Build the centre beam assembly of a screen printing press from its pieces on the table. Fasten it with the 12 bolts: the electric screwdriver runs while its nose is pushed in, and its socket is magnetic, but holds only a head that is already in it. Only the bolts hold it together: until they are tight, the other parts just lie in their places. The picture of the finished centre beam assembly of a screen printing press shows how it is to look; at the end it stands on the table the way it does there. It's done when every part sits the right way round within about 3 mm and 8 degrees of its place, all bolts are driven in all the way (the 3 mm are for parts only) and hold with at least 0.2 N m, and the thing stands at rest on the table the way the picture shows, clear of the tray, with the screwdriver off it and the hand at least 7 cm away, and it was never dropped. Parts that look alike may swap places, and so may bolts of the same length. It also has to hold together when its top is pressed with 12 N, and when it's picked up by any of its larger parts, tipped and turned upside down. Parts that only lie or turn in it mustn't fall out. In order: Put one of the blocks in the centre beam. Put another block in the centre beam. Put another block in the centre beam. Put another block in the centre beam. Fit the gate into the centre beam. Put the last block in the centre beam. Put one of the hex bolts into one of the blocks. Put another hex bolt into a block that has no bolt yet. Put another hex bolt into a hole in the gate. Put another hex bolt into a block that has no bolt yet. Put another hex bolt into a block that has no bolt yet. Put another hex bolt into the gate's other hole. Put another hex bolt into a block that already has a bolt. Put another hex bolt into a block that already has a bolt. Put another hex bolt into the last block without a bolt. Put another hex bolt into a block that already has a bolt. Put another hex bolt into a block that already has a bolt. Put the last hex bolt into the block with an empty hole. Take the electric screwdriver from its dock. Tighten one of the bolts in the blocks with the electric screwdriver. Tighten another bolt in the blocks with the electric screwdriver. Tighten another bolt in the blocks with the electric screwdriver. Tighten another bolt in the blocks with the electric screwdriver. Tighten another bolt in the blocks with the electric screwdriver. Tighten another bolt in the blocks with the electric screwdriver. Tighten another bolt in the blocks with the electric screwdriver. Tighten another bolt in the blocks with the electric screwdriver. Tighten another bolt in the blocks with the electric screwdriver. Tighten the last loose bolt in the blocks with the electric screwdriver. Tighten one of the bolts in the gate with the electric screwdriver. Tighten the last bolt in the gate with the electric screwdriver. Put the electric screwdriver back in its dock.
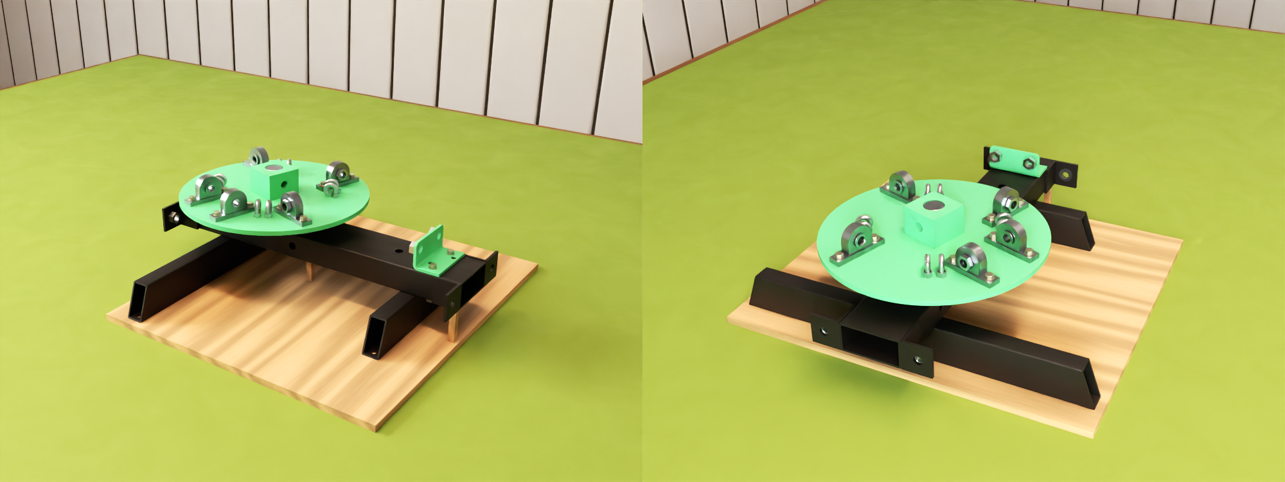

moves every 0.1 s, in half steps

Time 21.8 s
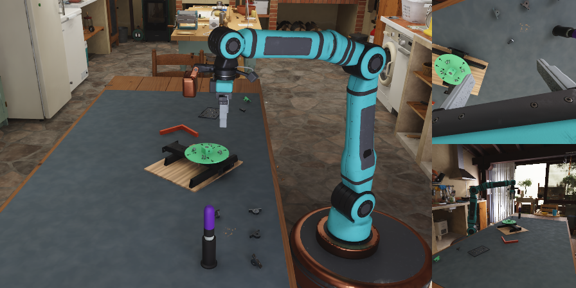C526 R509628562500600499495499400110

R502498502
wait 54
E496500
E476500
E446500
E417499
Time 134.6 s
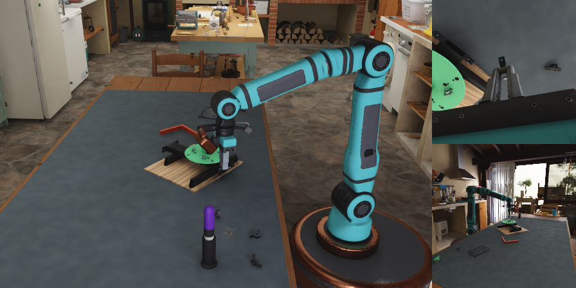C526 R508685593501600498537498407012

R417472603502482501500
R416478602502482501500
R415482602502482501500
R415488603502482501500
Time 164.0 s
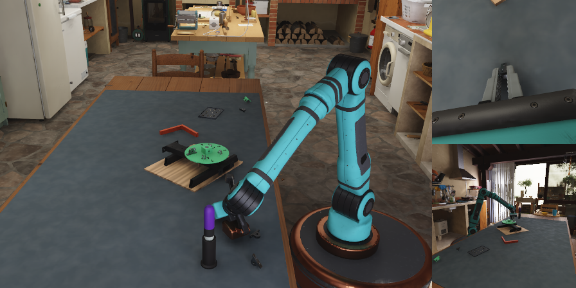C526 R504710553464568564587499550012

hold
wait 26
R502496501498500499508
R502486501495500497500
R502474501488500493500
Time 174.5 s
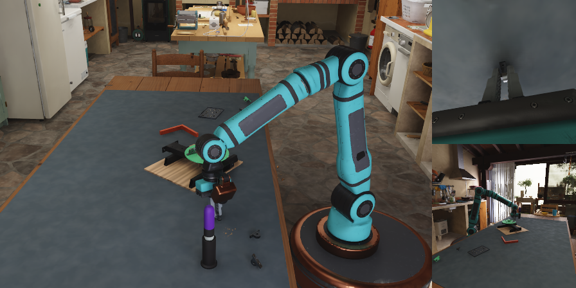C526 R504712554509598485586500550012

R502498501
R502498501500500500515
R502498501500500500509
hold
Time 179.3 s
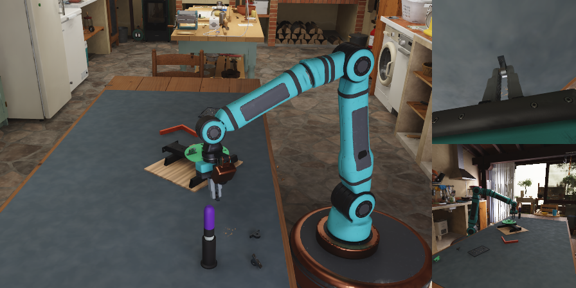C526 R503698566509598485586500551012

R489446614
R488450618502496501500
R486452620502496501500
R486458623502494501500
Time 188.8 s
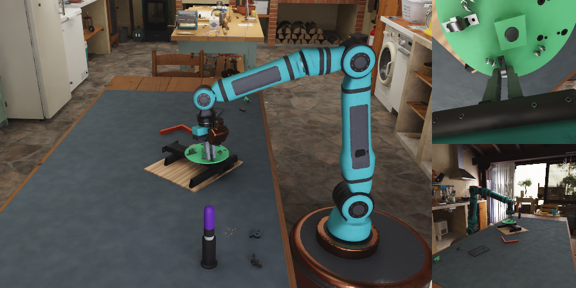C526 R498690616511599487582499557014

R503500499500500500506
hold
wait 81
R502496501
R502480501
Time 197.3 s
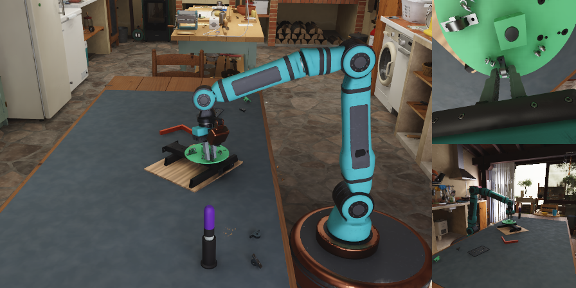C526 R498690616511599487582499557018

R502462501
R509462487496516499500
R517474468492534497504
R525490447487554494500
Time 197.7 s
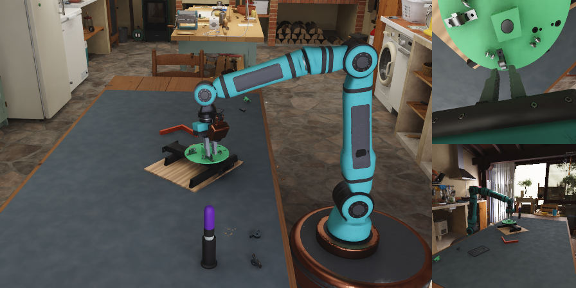C526 R499686614510598484586499551022

R530498434482568494500
R536504426478576494500
R538506420478580496504
R540508415476582498500
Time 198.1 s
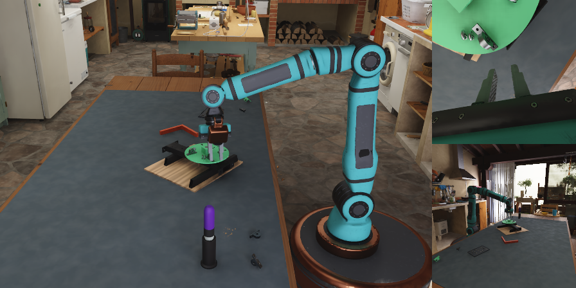C526 R503686603505596471599499513026

R540508410475582503504
R541510411476582506500
R543512411477582506503
R544514412477582509500
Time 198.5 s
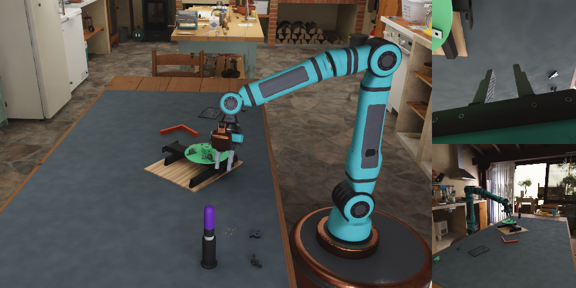C526 R510688589487591461595499468033

R544514413479582512500
R543514415482578513500
R540512420485572514500
R535510428487564516500
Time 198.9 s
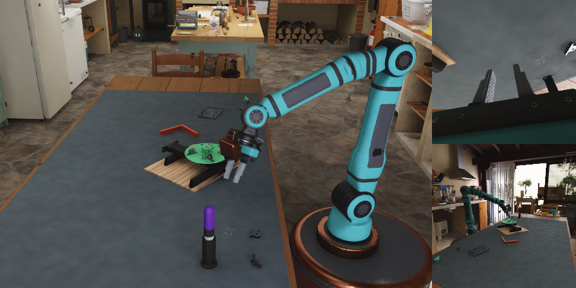C526 R516691575465586463571499430033

R530508437489556514500
R526506444491548514500
R524504449492542511500
R522504453494538510500
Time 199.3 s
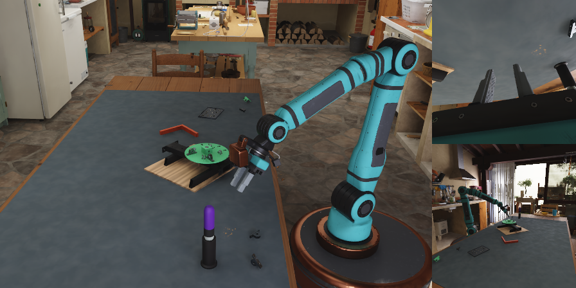C526 R521693566449581472548500412033

R522504455494536511500
R521506457495534511500
R520508456495536511500
R521510454496538511500
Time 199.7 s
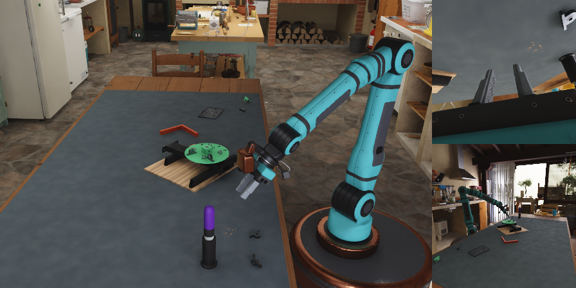C526 R524694558440578481530499405033

R523510453496542511500
R526512445499550514500
R528514438499556516500
R531516427500566518500
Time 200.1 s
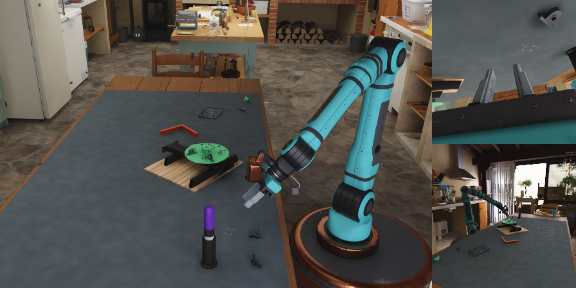C526 R528696551434574494508499400033

R535518423501574520500
R538520420503578522500
R538524423507580521500
R533524433510576520500
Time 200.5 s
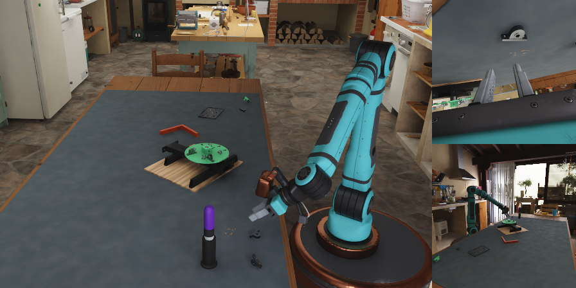C526 R534700537430566527463499407033

R529524443510568515500
R521526462508552511500
R513528477506534506500
R507522490502518503500
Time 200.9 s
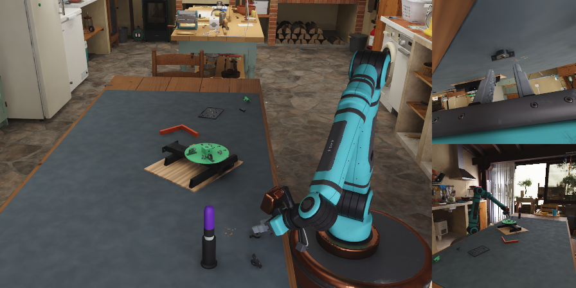C526 R537705529438559552436500423033

hold
hold
R501500501
hold
hold
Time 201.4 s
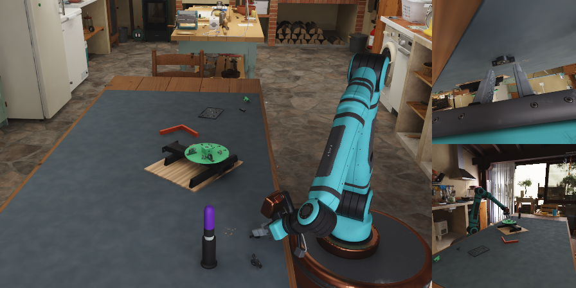C526 R537707528439558554433499426033

hold
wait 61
R501498501500500500503
R501502501
R499508501503502503497
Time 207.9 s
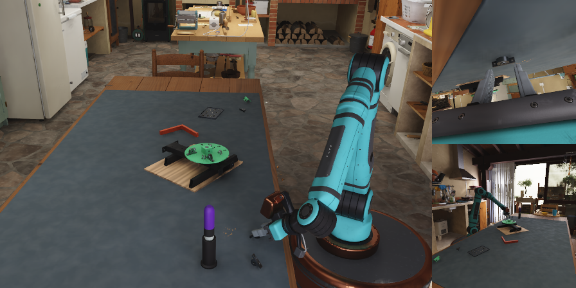C526 R537707528439558554433500426036

R497514503
R496514504
R497512506
R497510506
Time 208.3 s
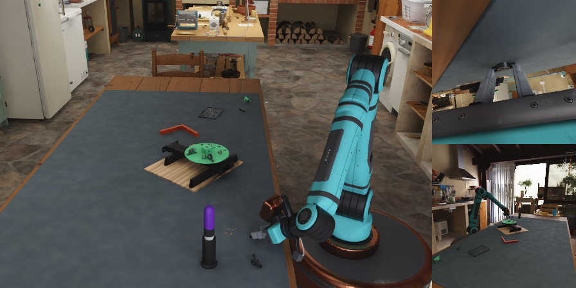C526 R536710529439557555432500426031

hold
R499504501
hold
hold
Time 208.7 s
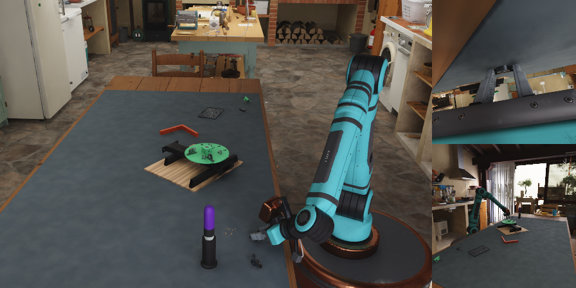C526 R536711529439557555432500426031

R500498503
R501498504500500500480
hold
hold
R501498501
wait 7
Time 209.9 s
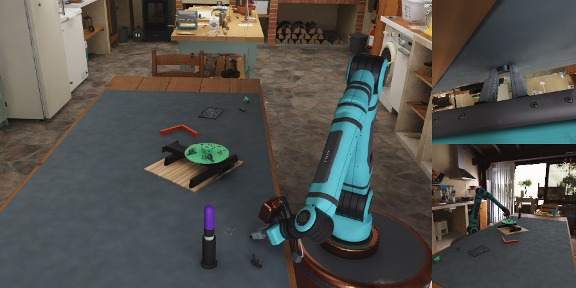C526 R536711529439557555432500426021

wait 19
R501492501497500497500
R501482501493500493500
R501476501485500484500
R500476503473500471500
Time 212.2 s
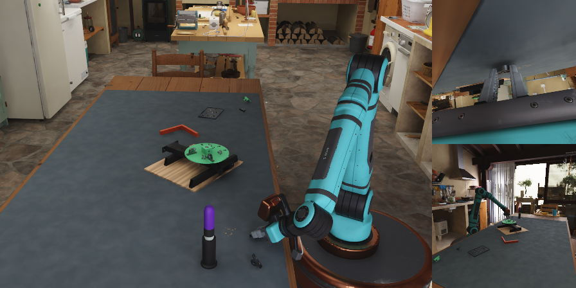C526 R536709529442561554432500426021

R500480503461500457500
R500484503451500447500
R501488501444500443500
R503490500441500440500
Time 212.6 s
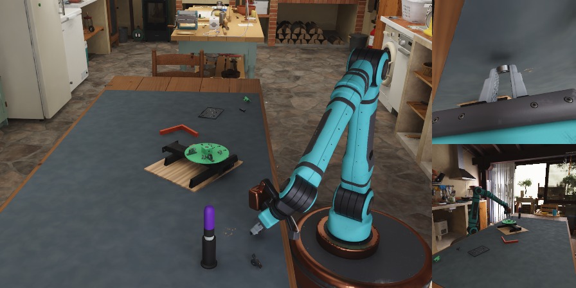C526 R536707530461585536432501426021

R503492500440500438500
R501494499440500438500
R501498499440500438500
R501500499440500438500
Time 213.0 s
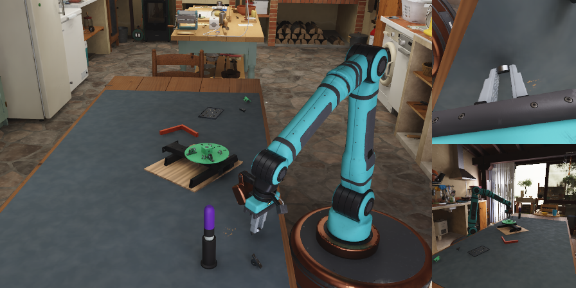C526 R536707529494600505432500427021

R500500500438500440500
R500504500441500440500
R500508500444500443500
R500512500452500449500
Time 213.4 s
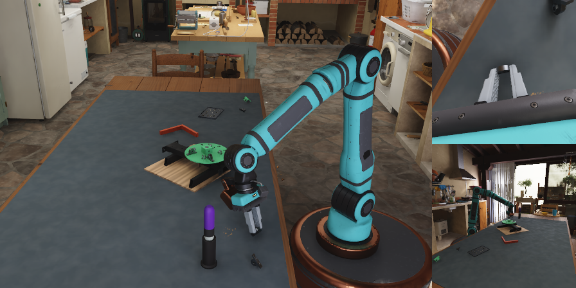C526 R535708529527593473432499427021

R500514503459500459500
R500518503474500472500
R503518503485500484500
hold
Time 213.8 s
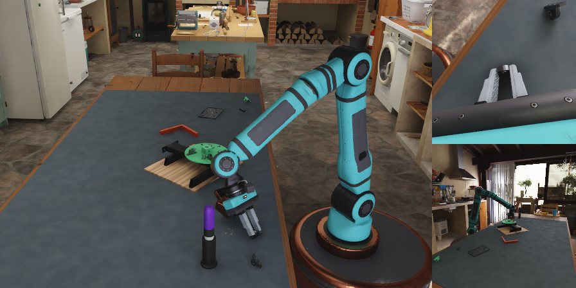C526 R535711529543580458432498427021

R501506501497500497500
hold
hold
hold
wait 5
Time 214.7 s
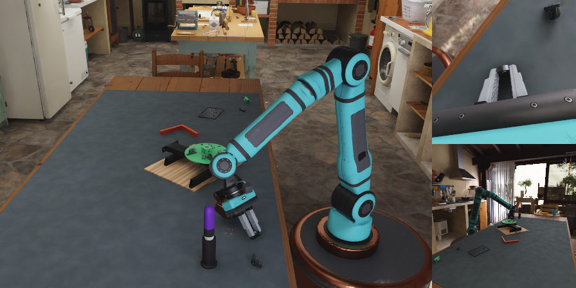C526 R535711529545578456432499427021

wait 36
R501502501
R501500501
R500498503501500501515
R500498503501500501509
hold
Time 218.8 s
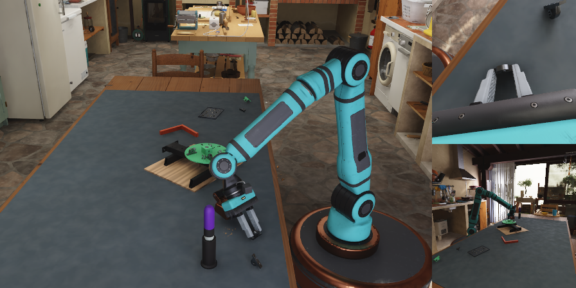C526 R535712529545578457432499427030

hold
R504492502501500501500
R503484503504500504500
R503478503508500509500
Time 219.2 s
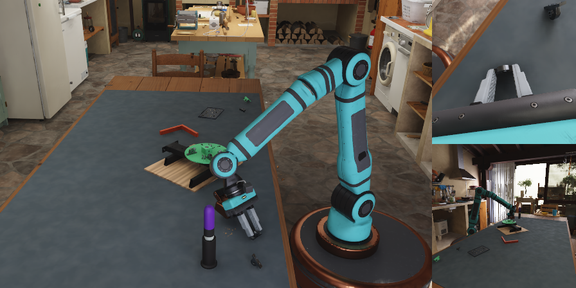C526 R535710529544579458432499427030

R500476503512500516500
R500480503521500522500
R501484501526500528500
R501488501530500532500
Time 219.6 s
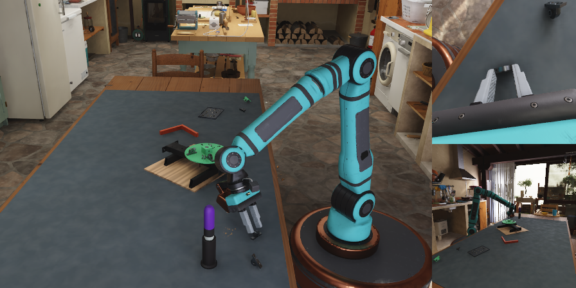C526 R535708530534588467432499427030

R500492500531500536500
R499496501534500536500
R499500501534500536500
R499502501533500535500
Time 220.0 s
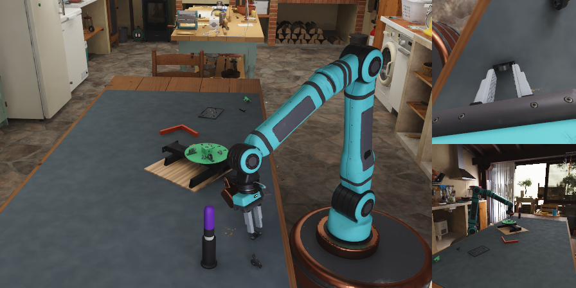C526 R535707530515598485432499427030

R499508501527500532500
R501512501522500526500
R501518501515500519500
R501520501511500512500
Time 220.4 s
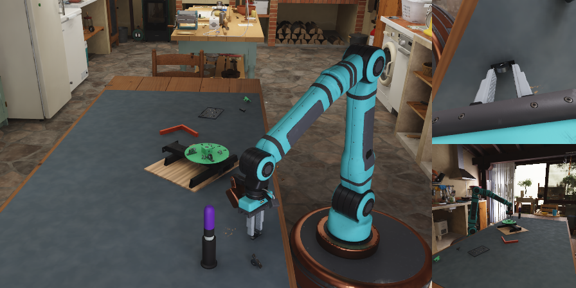C526 R535710530501600497432499427030

hold
hold
hold
hold
R501498501500500500482
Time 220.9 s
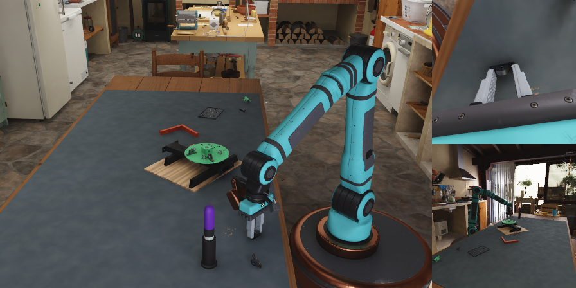C526 R534711530500600499432499426030

hold
hold
hold
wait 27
R501484504
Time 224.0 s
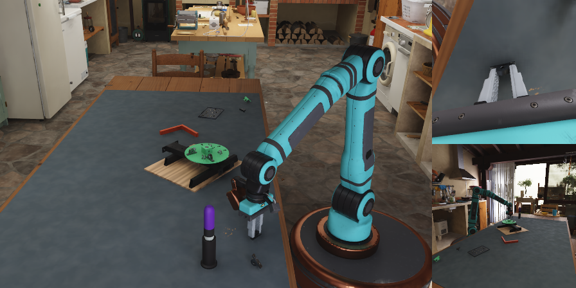C526 R534712530500600499432499426021

R501466507
R496448520500488500500
R492438535500470500500
R486434559500450500500
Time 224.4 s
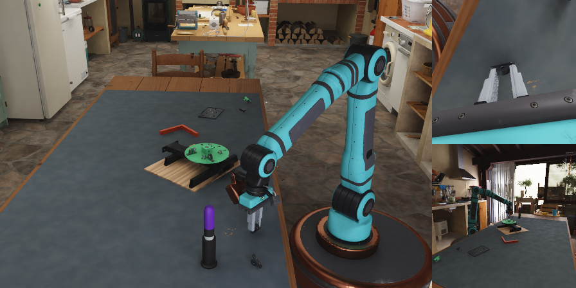C526 R534705532500600499437499423021

R481432578498436501500
R478436594500426500500
R474442604500420500500
R472448611500418500500
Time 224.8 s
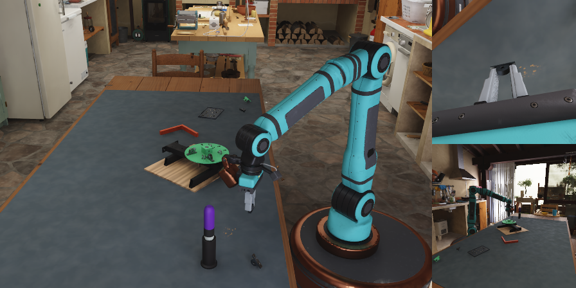C526 R530695546500600499471499404021

R470452614500418500500
R470454617500418502500
R471456618500416502500
R472460621500416502500
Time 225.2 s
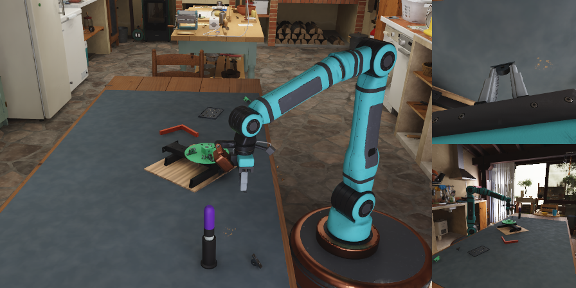C526 R525688564500600498517498402021

R471466623500416500500
R469470624502418501500
R467472625502418501500
R466474626502416501500
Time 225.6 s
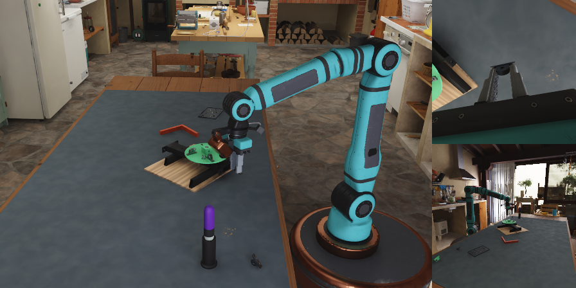C526 R520683584501600498560498420021

R468478623502416501500
R469482622501416501500
R470486621502416499500
R470488619502416499500
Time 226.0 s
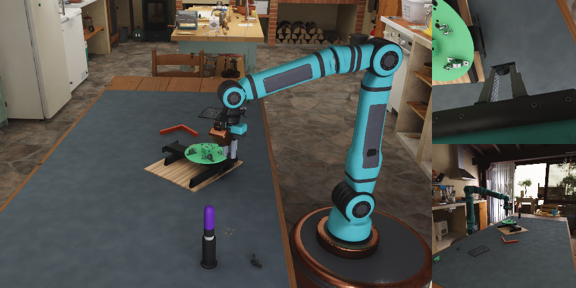C526 R514680604501600499590499457021

R470490621502418499500
R471492618503418501500
R469496613502418500500
R470502605502418500500
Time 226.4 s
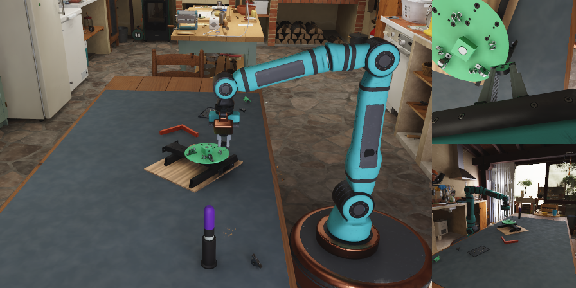C526 R509679623501600499600499502021

R472510602502418500500
R476516592500422500500
R480522579500430500500
R484530558502446501500
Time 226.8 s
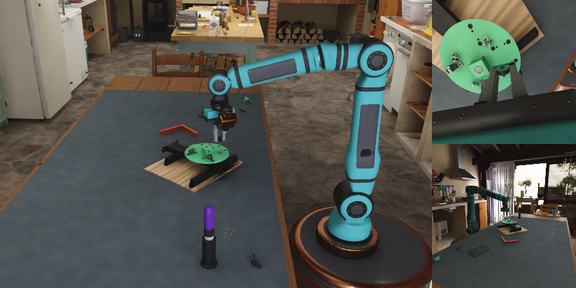C526 R505681638501600500589499545021

R490538538
R497534521
R501524510
R499514504
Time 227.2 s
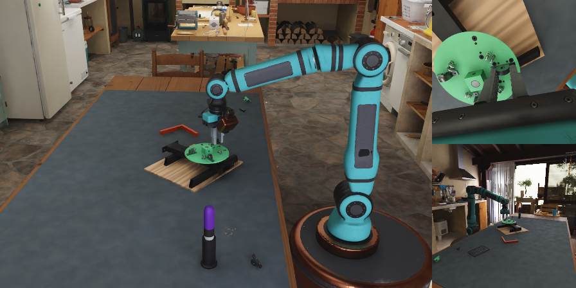C526 R503687643500600501582499557021

R502506501
hold
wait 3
R500498500
hold
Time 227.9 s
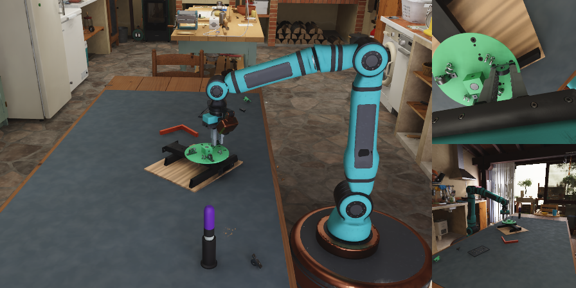C526 R503688643500600501582499557021

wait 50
R503498499
R503500499
R502504501498500499500
R502506501
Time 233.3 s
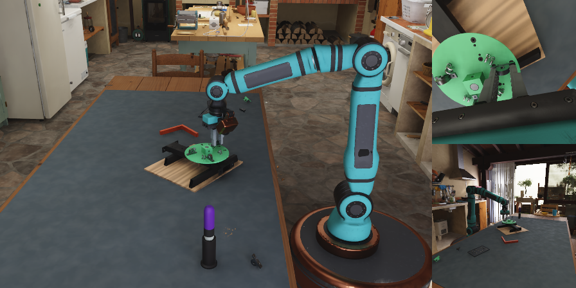C526 R503688643501600501582499557021

R502506501
R501506498
R501504498
hold
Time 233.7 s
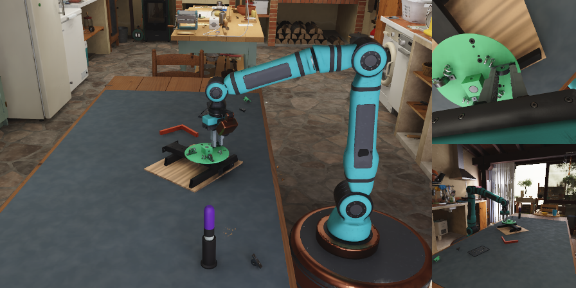C526 R503690643501600500582499557021

R502502501
R502502501
R503504499
hold
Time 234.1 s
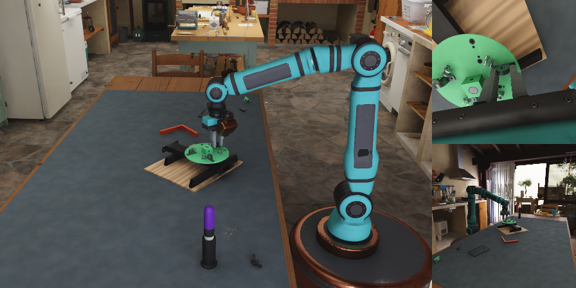C526 R503690643501600500582499557021

hold
R503502499
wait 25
R503500499500500500514
R503500499500500500506
